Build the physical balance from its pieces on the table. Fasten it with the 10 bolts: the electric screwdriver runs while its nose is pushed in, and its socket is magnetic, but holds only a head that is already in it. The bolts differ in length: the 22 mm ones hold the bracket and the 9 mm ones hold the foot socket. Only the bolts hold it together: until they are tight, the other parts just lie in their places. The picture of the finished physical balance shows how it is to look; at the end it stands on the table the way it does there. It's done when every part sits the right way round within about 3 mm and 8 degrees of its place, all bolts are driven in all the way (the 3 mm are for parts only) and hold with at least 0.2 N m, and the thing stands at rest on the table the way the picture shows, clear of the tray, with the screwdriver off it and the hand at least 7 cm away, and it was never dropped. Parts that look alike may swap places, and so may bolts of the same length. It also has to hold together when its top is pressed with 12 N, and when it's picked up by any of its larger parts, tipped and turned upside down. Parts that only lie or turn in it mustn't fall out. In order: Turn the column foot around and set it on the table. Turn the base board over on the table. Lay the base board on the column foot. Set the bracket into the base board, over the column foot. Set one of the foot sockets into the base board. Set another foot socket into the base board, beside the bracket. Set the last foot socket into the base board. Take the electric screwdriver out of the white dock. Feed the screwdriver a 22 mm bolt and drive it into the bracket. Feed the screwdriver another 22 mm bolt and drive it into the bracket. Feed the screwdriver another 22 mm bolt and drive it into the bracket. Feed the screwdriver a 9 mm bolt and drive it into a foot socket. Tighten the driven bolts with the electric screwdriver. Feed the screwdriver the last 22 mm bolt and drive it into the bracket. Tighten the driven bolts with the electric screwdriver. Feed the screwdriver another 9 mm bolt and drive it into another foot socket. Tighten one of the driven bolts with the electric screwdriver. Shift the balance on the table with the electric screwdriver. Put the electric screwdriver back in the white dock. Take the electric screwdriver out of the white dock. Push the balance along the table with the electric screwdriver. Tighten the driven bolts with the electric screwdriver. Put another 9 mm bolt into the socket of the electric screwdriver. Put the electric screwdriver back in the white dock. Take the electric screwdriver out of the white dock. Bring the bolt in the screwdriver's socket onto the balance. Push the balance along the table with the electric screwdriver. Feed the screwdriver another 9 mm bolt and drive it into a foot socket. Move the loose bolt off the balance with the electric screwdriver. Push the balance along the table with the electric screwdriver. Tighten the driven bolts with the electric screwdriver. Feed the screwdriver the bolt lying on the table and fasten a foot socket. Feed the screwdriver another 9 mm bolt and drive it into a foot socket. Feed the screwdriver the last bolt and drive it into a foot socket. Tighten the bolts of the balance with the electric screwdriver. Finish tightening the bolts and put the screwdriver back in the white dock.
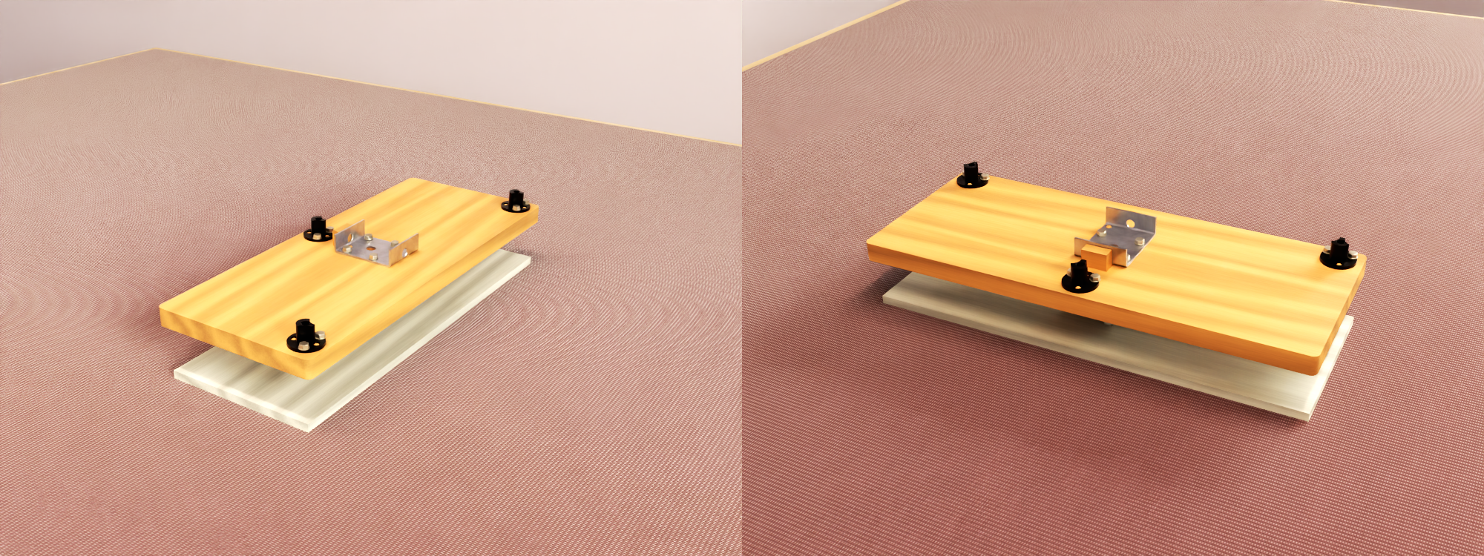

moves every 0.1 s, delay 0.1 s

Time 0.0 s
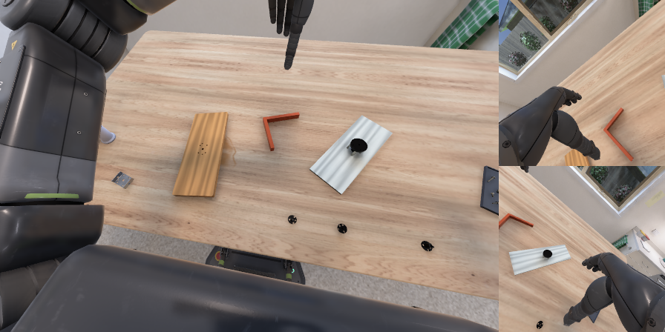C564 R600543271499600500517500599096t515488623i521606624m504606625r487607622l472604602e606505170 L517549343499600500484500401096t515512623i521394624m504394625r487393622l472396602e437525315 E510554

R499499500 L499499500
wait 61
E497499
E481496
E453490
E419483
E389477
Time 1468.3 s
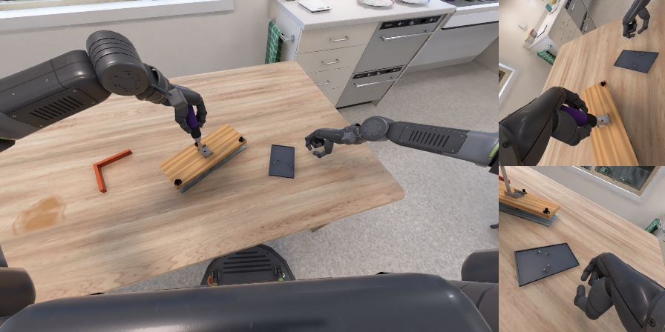C558 R559632348472595485447498585002t517535606i518559607m506543574r490540566l478539560e624552277 L458589340490599496446492416022t516472624i524435625m505434625r490457556l478458551e381551283 E497553

hold
hold
hold
hold
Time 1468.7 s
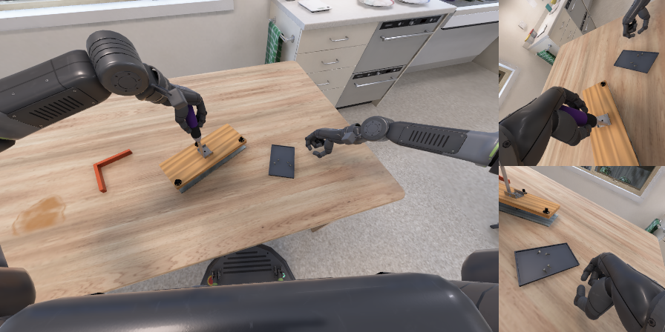C558 R559632348472595485447498585002t517535606i518559607m506543574r490540566l478539560e624552277 L458589340490599496446492416022t516472624i524435625m505434625r490457556l478458551e381551283 E497553

hold
Li497510497
hold
hold
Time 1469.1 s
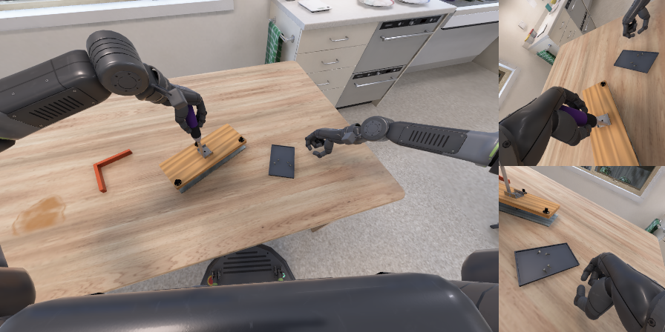C558 R559632348472595485447498585002t517535606i518559607m506543574r490540566l478539560e624552277 L458589340490599496446491416022t516472624i523435625m505434625r490457556l478458551e381551283 E497553

hold
hold
hold
L498502499
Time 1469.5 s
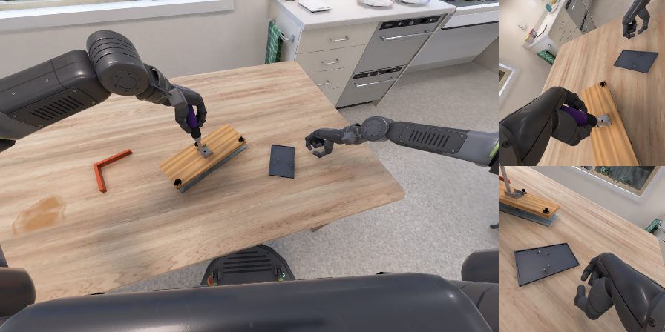C558 R559632348472595485447498585002t517535606i518559607m506543574r490540566l478539560e624552277 L458589340490599496446491417022t516472624i523435625m505434625r490457556l478458551e381551283 E497553

L498502500
L497502501500499500500
L496501503
L495501504
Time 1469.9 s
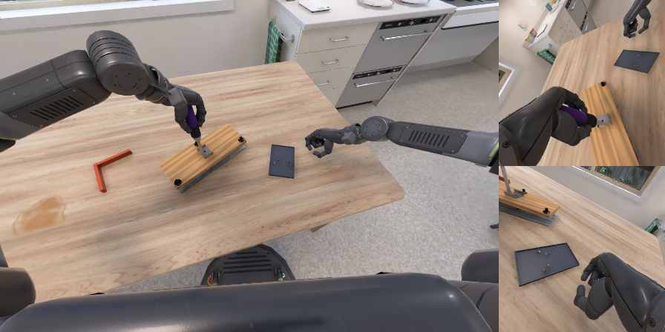C558 R559632348472595485447498585002t517535606i518559607m506543574r490540566l478539560e624552277 L457589340491599496446492416022t516472624i523435625m505434625r490457556l478458551e381551283 E497553

L495501505t500478493m501511496
L495501505t499477492m501510496
L494501505
L494501505501499501500i499510497
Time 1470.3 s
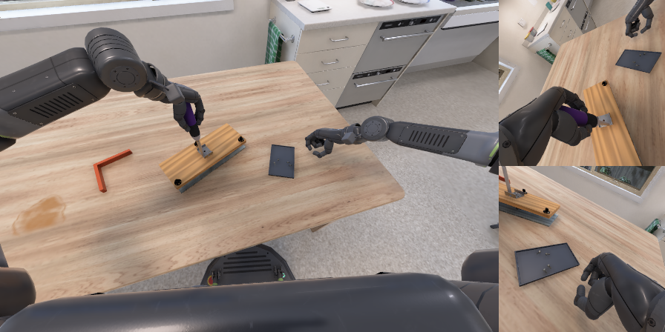C558 R559632348472595485447498585002t517535606i518559607m506543574r490540566l478539560e624552277 L456589342491599495446491416023t517473624i523435625m507435625r490457556l478458551e381551283 E497553

L494501506
L494501506
L494501506t498477492
L493501506m499509496
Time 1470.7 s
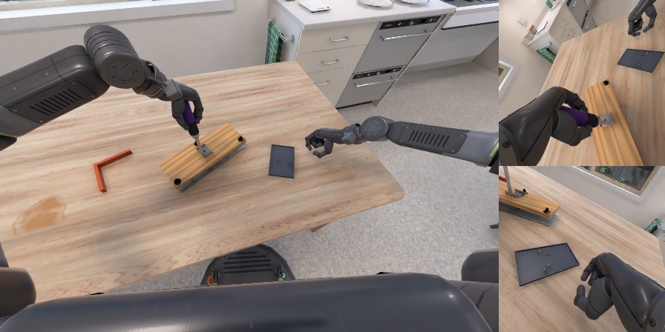C558 R559632348472595485447498585002t517535606i518559607m506543574r490540566l478539560e624552277 L455589344492599494447490416023t517473624i524435625m507435625r490457556l478458551e381551284 E497553

L493501507
L493501507503499502500
L493501506t496476492m499508497
L493501506
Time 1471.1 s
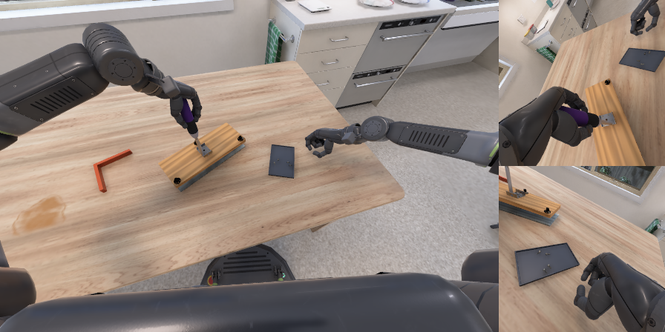C558 R559632348472595485447498585002t517535606i518559607m506543574r490540566l478539560e624552277 L453589346492599493447490416023t518474624i524435625m507436624r489457557l478458551e381551284 E497553

L493501507m500507497
L493501507503499502500
L493501507t495476492m500506498
L492501507
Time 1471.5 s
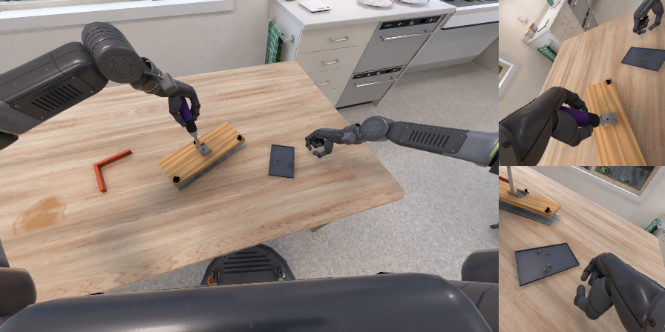C558 R559632348472595485447498585002t517535606i518559607m506543574r490540566l478539560e624552277 L452589348492599493448490415023t518474624i524435625m507437624r489457557l478458551e381551284 E497553

L492501507
L499500499500500500500
Lt494476492
Lt495475491
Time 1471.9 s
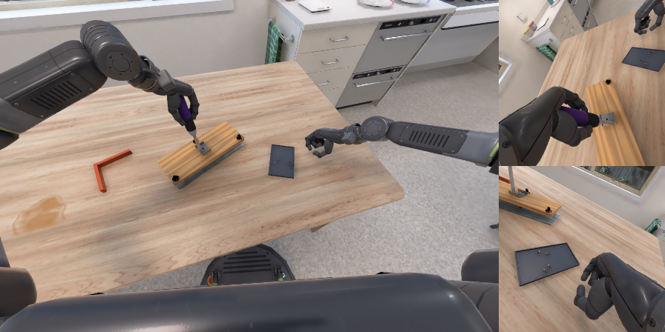C558 R559632348472595485447498585002t517535606i518559607m506543574r490540566l478539560e624552277 L452589348494599490448489416023t516474624i524435625m507436624r489457556l478458551e381552284 E497553

L499500499
Lt497476492
hold
hold
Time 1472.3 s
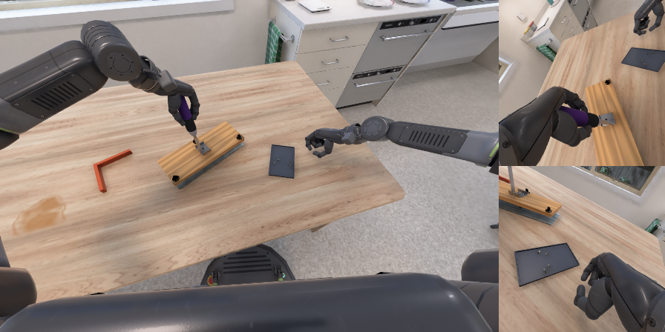C558 R559632348472595485447498585002t517535606i518559607m506543574r490540566l478539560e624552277 L452589348493599491448489415023t516474624i524435625m507436624r489457556l478458551e381552284 E497553

hold
hold
hold
hold
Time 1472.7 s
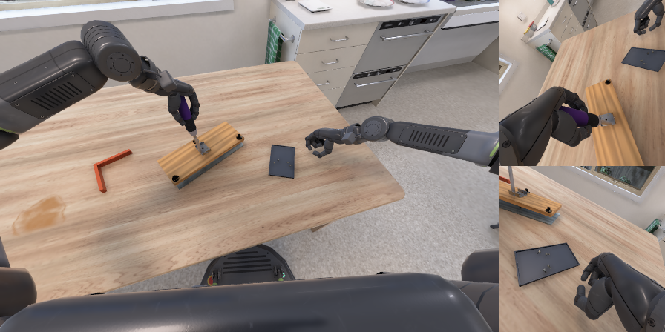C558 R559632348472595485447498585002t517535606i518559607m506543574r490540566l478539560e624552277 L452589348493599491448489415023t516474624i524435625m507436624r490457556l478458551e381552284 E497553

hold
hold
hold
hold
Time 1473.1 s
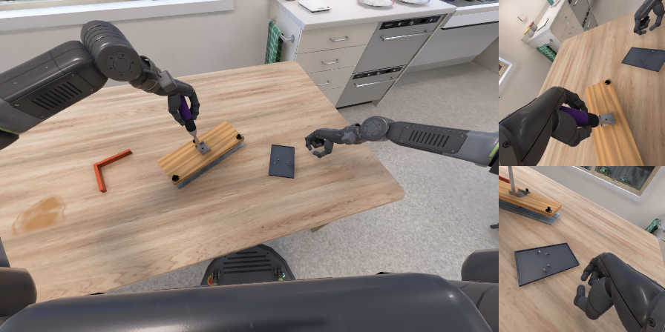C558 R559632348472595485447498585002t517535606i518559607m506543574r490540566l478539560e624552277 L452589348493599492448489415023t516474624i524435625m507436624r490457556l478458551e381552284 E497553

hold
hold
hold
hold
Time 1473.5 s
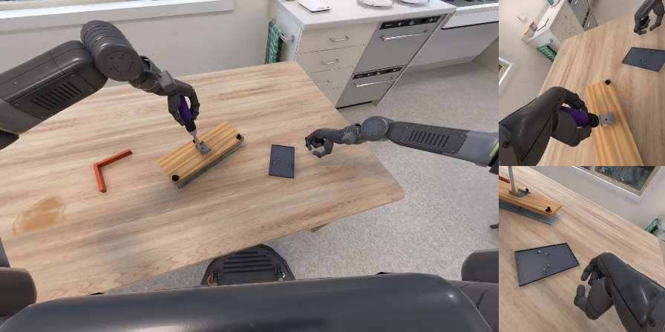C558 R559632348472595485447498585002t517535606i518559607m506543574r490540566l478539560e624552277 L452589348493599492448489415023t515474624i523435625m507436624r490457556l478458551e381552284 E497553

hold
hold
hold
hold
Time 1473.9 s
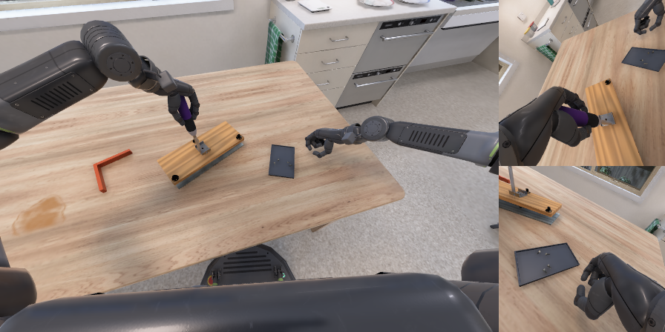C558 R559632348472595485447498585002t517535606i518559607m506543574r490540566l478539560e624552277 L452589348493599492448489415023t515474624i523435625m507436624r490457556l478458551e381552284 E497553

hold
hold
Lt499476492
hold
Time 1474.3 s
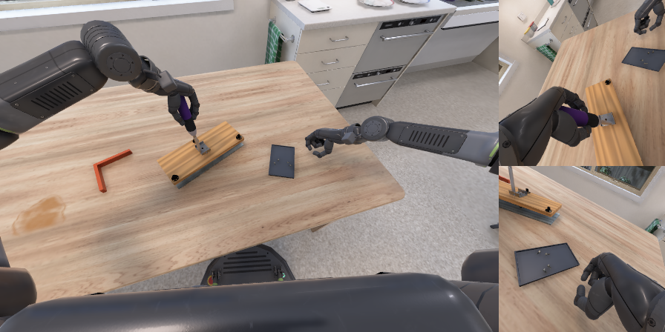C558 R559632348472595485447498585002t517535606i518559607m506543574r490540566l478539560e624552277 L452589348493599492448489415023t515474624i523435625m507436624r490457556l478458551e381552284 E497553

hold
hold
hold
hold
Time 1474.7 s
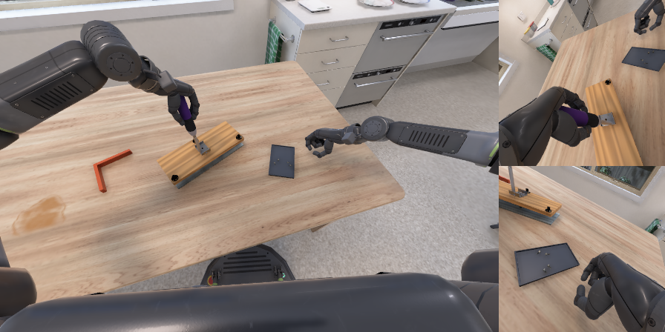C558 R559632348472595485447498585002t517535606i518559607m506543574r490540566l478539560e624552277 L452589348493599492448489415023t515474624i523435625m507436624r490457556l478458551e381552284 E497553

hold
hold
hold
hold
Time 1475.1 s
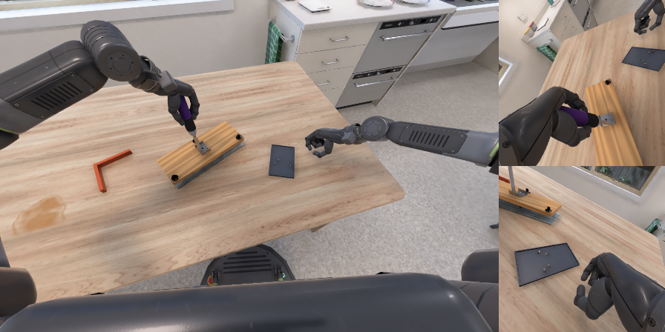C558 R559632348472595485447498585002t517535606i518559607m506543574r490540566l478539560e624552277 L452589348493599492448489415023t515474624i523435625m507436624r490457556l478458551e381552284 E497553

hold
Lt500476492
hold
hold
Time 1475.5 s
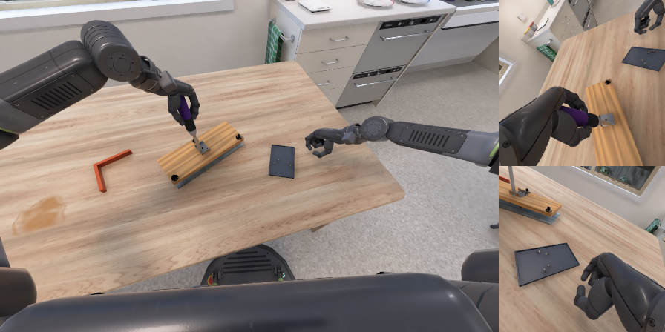C558 R559632348472595485447498585002t517535606i518559607m506543574r490540566l478539560e624552277 L452589348493599492448489415023t515474624i523435625m507436624r490457556l478458551e381552284 E497553

hold
hold
hold
Lt501475492
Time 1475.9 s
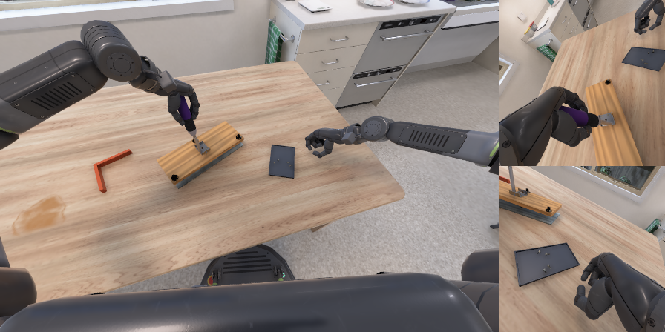C558 R559632348472595485447498585002t517535606i518559607m506543574r490540566l478539560e624552277 L452589348493599492448489415023t515474624i523435625m507436624r490457556l478458551e381552284 E497553

hold
hold
hold
hold
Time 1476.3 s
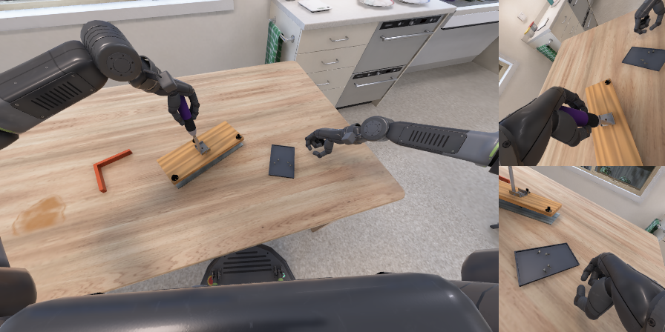C558 R559632348472595485447498585002t517535606i518559607m506543574r490540566l478539560e624552277 L452589348493599492448489415023t515473624i523435625m507436624r490457556l478458551e381552284 E497553

hold
L499499499
hold
L498498500
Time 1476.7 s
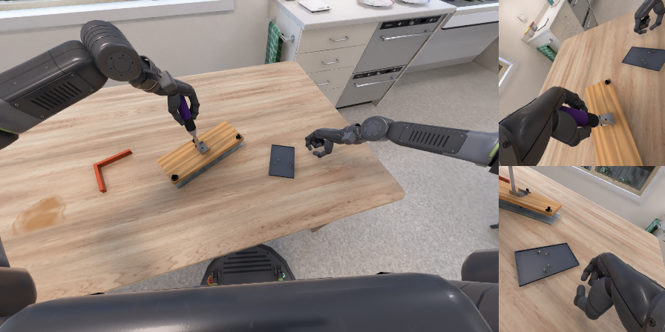C558 R559632348472595485447498585002t517535606i518559607m506543574r490540566l478539560e624552277 L452589348492599492448489415023t515473624i524435625m507436624r490457556l478458551e381552284 E497553

L498498501t501475491
L497498502
L496498503
L496498504501499500500
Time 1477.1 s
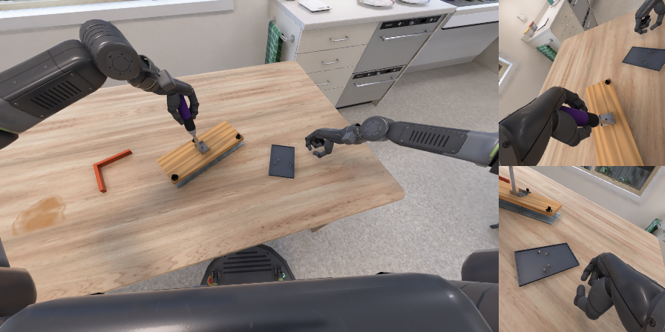C558 R559632347472595485447498585002t517535606i518559607m506543574r490540566l478539560e624552277 L451589349493599491448489416023t515473624i524435625m507436625r490457556l478458551e381552284 E497553

L496498504r500500499
L496497505
L496497505
L496497505502499501500t501475491
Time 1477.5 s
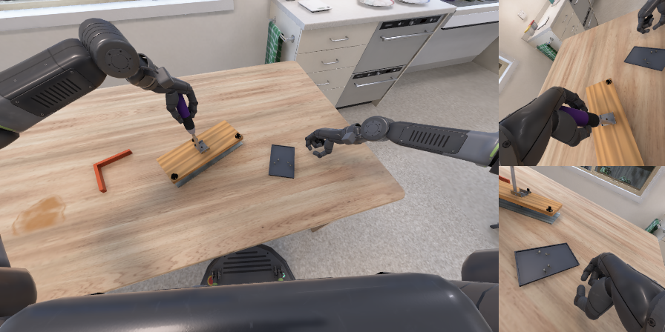C558 R559632347472595485447498585002t517535606i518559607m506543574r490540566l478539560e624552277 L450589350493599491448489415023t515473624i524435625m507436625r490457556l478458551e381552284 E497553

L495497505
L495497505
L495497505
L496497505
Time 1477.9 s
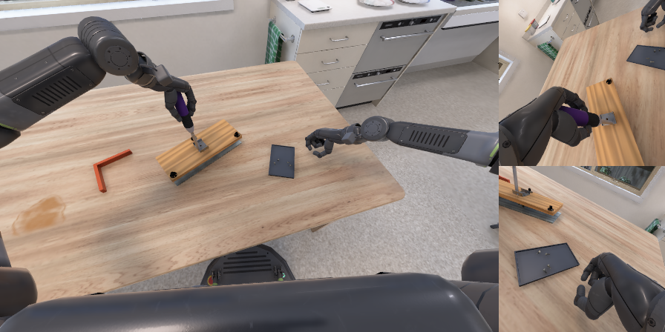C558 R559632347472595485447498585002t517535606i518559607m506543574r490540566l478539560e624552277 L448589352493599491449489415023t516473624i524434625m507436624r489457556l478458551e381552284 E497553

L496497505502499501500t501475491
L496497505m499507498
L496498505
L496498505502499500500
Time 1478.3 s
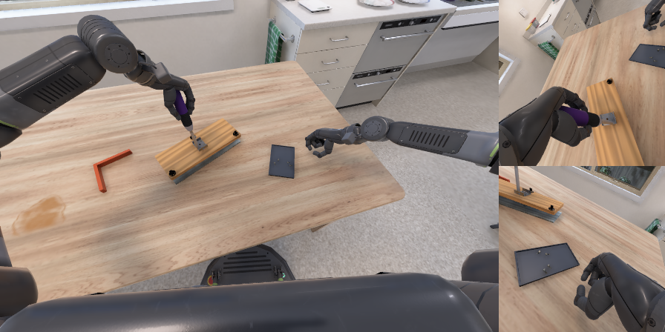C558 R559632347472595485447498585002t517535606i518559607m506543574r490540566l478539560e624552277 L447589354493599491450488414023t516473624i524434625m507436625r489457556l478458551e382552284 E497553

L496498505
L496498505
L496498505502499501500
L496498505m500505498
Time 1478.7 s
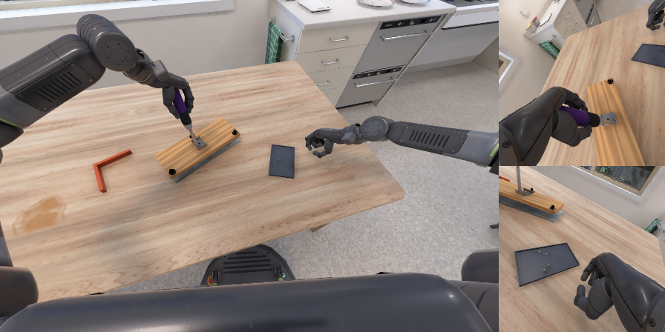C558 R559632348472595485447498585002t517535606i518559607m506543574r490540566l478539560e624552277 L446589356494599490450488414022t516474624i524435625m506437625r489457556l478458551e382552285 E497553

L495498505
L495497505
L496497504
L496497504
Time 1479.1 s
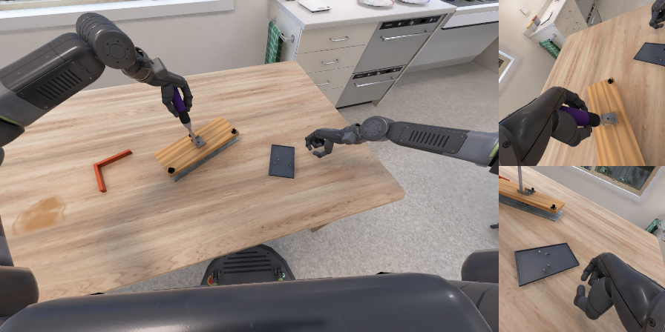C558 R559632347472595485447498585002t517535606i518559607m506543574r490540566l478539560e624552277 L445589357494599490451488414022t516473624i524434625m507437625r489457556l478458551e382552285 E497553

hold
L497497502502499501500
hold
hold
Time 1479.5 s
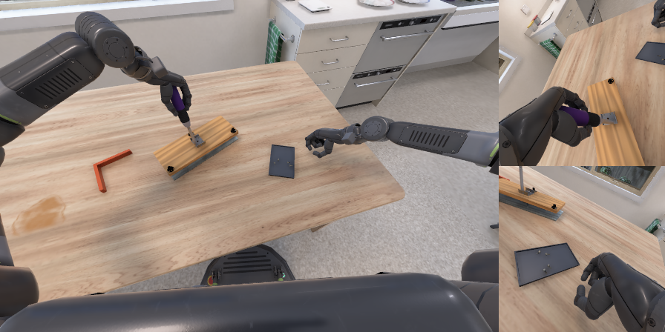C558 R559632347472595485447498585002t517535606i518559607m506543574r490540566l478539560e624552277 L444589358493599490451488413022t516473624i524434625m507437625r489457556l478458551e383552285 E497553

hold
hold
hold
L500498500
